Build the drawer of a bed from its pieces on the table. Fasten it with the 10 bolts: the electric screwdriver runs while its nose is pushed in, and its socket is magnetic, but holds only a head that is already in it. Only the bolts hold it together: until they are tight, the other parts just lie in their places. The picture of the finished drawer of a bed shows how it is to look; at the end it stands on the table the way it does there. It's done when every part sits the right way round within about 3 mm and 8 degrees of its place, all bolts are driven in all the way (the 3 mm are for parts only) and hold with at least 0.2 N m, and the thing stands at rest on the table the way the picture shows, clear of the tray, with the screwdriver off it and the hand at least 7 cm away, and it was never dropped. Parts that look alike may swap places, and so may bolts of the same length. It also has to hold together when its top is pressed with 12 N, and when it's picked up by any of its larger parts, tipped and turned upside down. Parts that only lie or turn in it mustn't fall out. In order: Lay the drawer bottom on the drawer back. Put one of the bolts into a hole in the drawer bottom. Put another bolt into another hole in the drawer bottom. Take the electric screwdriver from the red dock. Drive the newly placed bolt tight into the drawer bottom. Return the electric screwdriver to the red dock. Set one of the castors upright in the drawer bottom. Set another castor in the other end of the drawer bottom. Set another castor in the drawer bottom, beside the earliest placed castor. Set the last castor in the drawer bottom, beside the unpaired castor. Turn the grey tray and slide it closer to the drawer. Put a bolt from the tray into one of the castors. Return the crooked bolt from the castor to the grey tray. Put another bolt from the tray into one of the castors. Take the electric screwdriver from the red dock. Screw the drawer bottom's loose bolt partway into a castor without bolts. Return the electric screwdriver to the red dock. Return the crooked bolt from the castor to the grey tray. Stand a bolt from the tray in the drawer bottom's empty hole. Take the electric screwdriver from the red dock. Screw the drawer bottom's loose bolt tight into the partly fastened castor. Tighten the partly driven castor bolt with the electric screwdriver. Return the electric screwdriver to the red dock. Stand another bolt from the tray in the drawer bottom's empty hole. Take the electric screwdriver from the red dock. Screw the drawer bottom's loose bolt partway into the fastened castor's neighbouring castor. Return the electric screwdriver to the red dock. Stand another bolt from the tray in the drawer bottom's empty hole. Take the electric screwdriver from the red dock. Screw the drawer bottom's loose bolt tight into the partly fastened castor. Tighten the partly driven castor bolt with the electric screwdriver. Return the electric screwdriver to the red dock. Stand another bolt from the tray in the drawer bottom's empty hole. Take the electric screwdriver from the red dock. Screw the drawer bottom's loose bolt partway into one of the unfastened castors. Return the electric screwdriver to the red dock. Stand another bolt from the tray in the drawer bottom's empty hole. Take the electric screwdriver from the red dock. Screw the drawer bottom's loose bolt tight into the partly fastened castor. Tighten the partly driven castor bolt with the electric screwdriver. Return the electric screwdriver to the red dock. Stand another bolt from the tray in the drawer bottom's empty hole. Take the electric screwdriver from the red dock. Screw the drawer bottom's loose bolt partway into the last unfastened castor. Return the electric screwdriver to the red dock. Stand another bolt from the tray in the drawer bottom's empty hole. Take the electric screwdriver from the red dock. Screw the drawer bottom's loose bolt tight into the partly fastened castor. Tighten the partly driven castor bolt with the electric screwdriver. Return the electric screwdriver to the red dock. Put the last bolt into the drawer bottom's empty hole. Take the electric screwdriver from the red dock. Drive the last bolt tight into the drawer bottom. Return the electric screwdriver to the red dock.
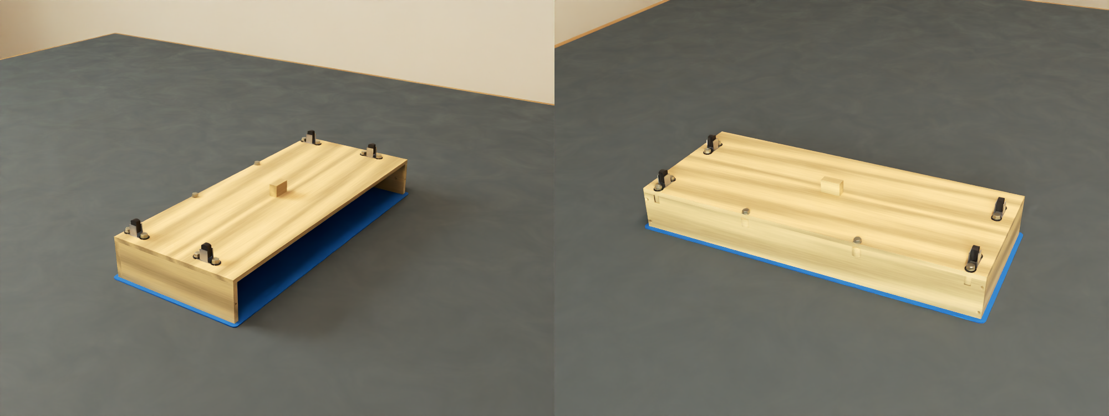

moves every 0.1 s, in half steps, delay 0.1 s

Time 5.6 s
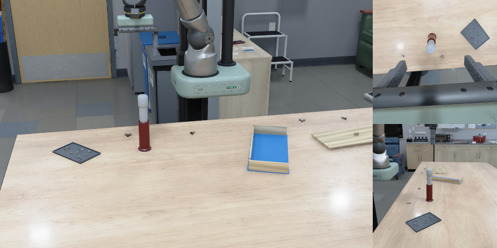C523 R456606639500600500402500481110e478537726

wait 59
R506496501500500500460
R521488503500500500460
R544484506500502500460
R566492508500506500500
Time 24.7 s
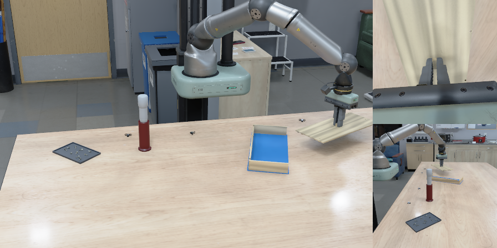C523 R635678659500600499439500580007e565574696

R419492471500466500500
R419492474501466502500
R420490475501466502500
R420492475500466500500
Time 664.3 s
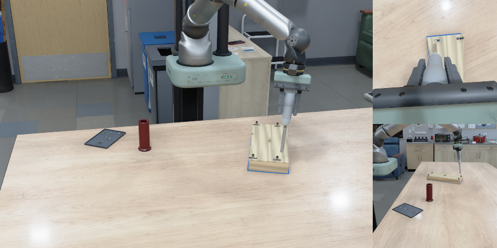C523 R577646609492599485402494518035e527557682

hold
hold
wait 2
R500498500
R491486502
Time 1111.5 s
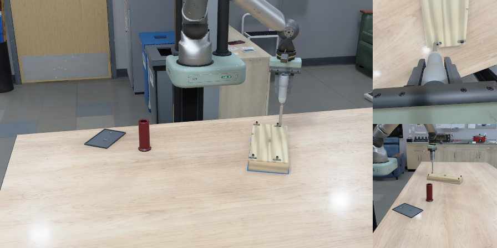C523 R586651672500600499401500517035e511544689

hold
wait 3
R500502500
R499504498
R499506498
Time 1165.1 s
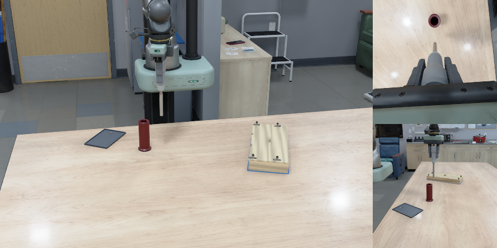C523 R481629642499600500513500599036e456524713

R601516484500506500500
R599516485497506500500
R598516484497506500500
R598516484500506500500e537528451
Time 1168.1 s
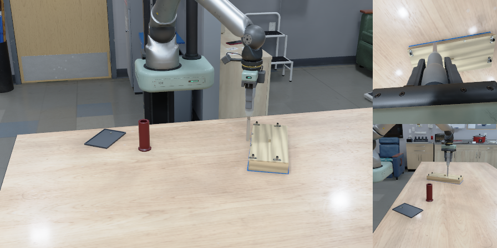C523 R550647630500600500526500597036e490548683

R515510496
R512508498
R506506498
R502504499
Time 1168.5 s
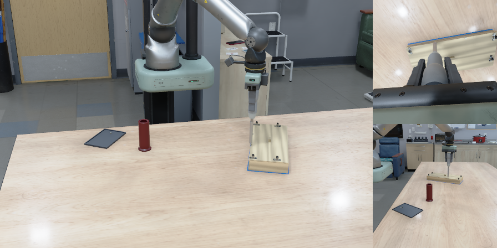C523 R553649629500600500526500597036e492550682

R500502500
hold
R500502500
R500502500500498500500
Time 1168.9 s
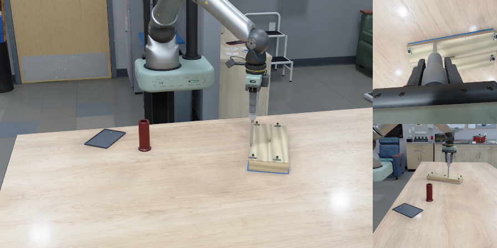C523 R553650629500600500526500597036e492550682

R498502501500480500500e492506494
R498500501500460500500
R499500498500452500500
R502500499500450500500
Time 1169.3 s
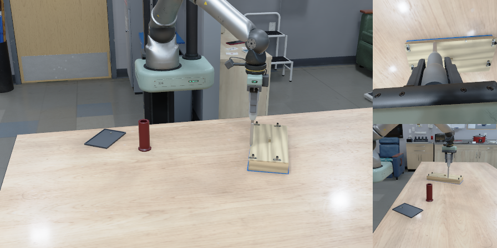C523 R553650629500600500511500599036e490551681

R502500499500448500500e485512489
R503498500500448500500
R501498502500450500500
R500498503499450498500
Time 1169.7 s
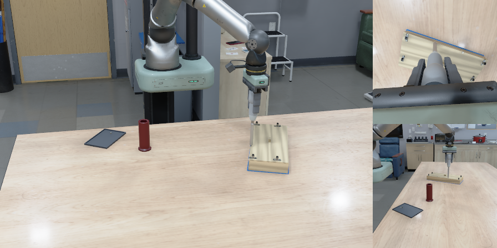C523 R553651629499600500467500594036e488554678

R497498503499450498500
R496498498500450500500e483510488
R497498497500450500500
R499498496500450500500
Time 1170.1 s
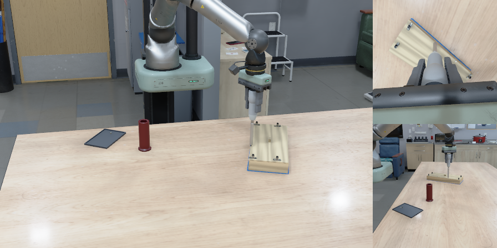C523 R553650629500600500434500575036e484555676

R503500497500450500500
R506500501498450501500
R504498502497448500500e491512492
R500498503499452498500
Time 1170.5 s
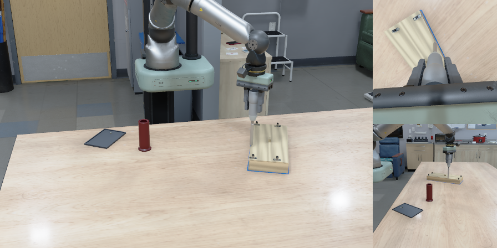C523 R553651629500600500410500544036e483558675

R498500501500470500500
R500500500500488500500
hold
hold
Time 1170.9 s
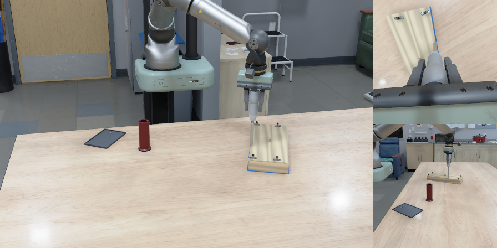C523 R553651629500600500403500526036e482559674

hold
hold
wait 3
R500498500499486498500
R500498500499458498500
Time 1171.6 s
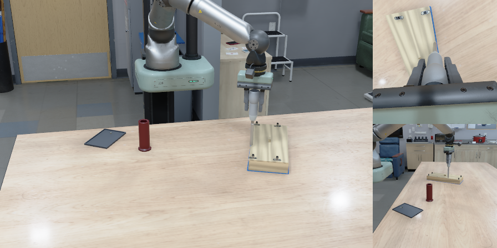C523 R553651629500600500403500524036e481559674

R500498500500436500500e488516489
R502498499500430500500
R500498500500436500500
R500496500499448498500
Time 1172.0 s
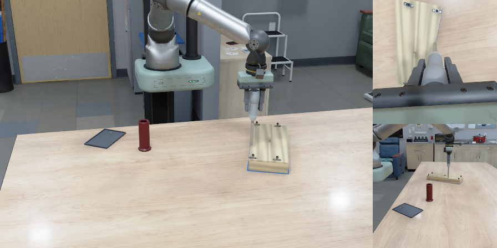C523 R553651629500600500402500478036e479562672

R500496500499460498500
R500494500500470500500e491510495
R500494500500482500500
R500492500
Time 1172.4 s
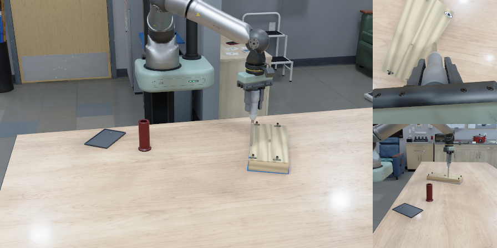C523 R553650629500600500412500452036e477564671

R500488500
R502488499
R502488496500498500500
R505488493
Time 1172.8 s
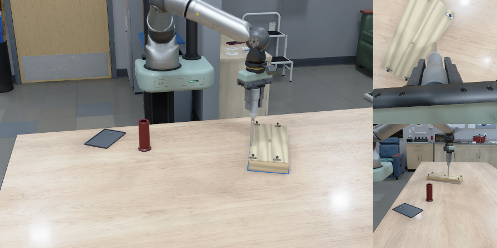C523 R553648629501600500413500450036e477563671

R505488491500500500500
R505492491
R505496493
hold
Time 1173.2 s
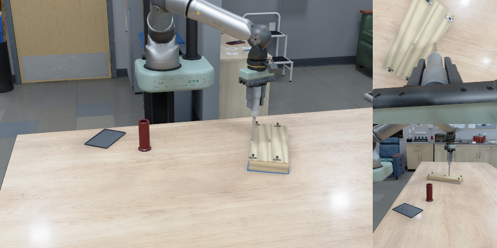C523 R554646627501600500413500450036e479564671

R500498500
hold
hold
hold
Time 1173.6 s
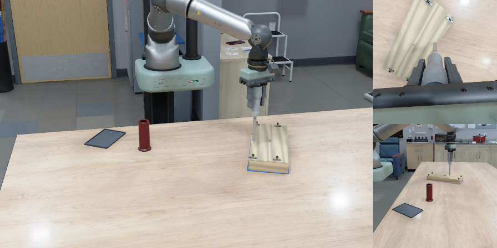C523 R554646627501600500413500450036e479564671

hold
hold
hold
hold
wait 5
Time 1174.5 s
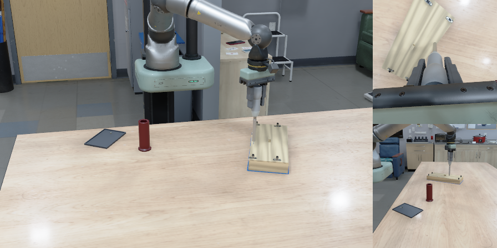C523 R554646627501600500413500450036e479563671

hold
hold
hold
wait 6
R501492504500502500500
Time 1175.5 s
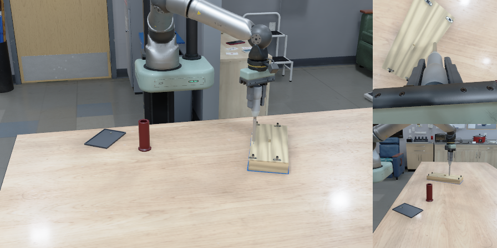C523 R554646627501600500413500450036e479563671

R506480513500504500500
R514472527502510499500
R525476539503518497500
R529484548502526496500
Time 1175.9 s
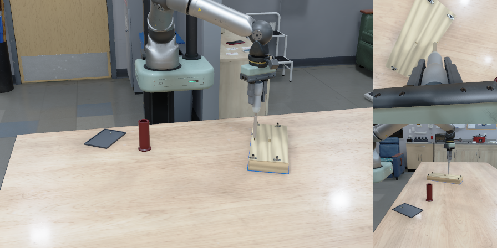C523 R557642631501600501411501455036e480559673

R531490557502530496500e506474516
R532492564502532496500
R535496567502532496500
R535498567501532494500
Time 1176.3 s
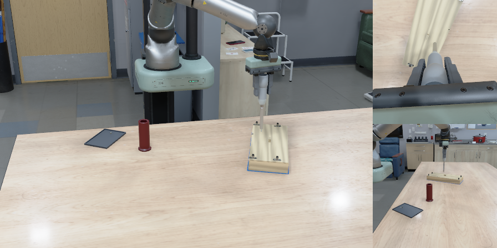C523 R564640644505600501403505477036e482553678

R535500567501532494500e515474521
R533502566501532494500
R533504566501532494500
R530506561500528497500
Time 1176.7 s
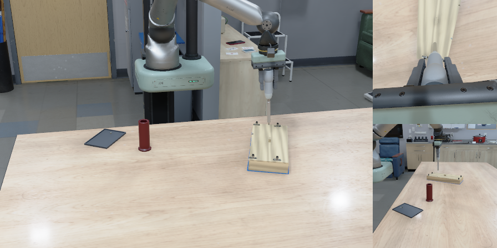C523 R571641659509600499400509502036e486547683

R526508554500522497500e522484518
R522514542500516497500
R512518527
R506518513500502500500
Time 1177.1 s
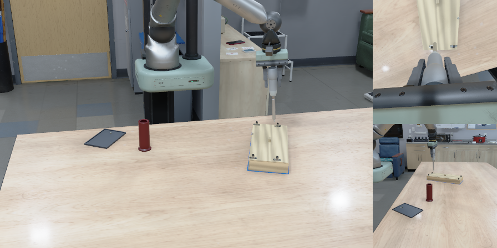C523 R577644670511599498402511517036e491545686

hold
hold
hold
hold
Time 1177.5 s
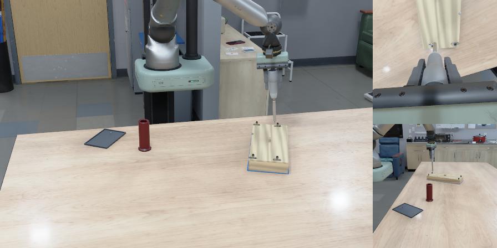C523 R577646671511599498402511517036e492545686

hold
hold
hold
hold
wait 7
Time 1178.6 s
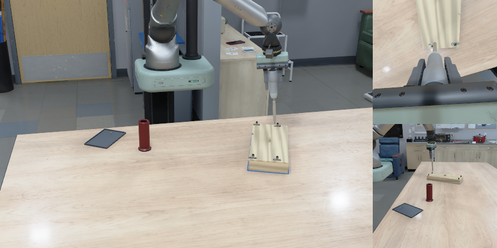C523 R577646671511599498402511517036e492545686

hold
hold
hold
hold
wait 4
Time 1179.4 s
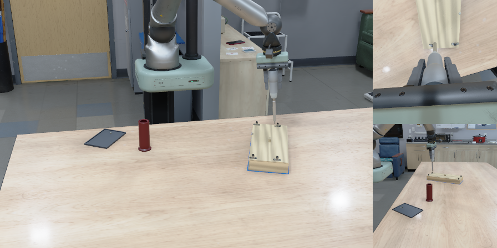C523 R577646671511599498402511517036e492545686

hold
hold
hold
hold
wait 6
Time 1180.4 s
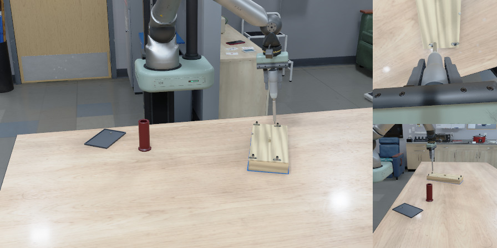C523 R577646671511599498402511517036e492545686

hold
hold
hold
hold
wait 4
